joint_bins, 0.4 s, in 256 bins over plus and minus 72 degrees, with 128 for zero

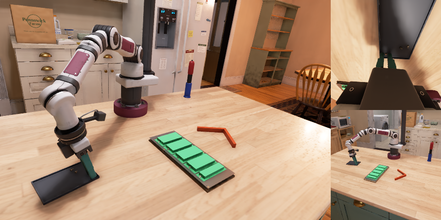R joints 45 68 53 -14 84 9, 379 -318 18, -4 26 -96, -99 -13 0, 10. Camera 863 -447 431, -73 56 -39, 58 81 9

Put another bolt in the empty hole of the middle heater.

128 128 128 128 128 127 0
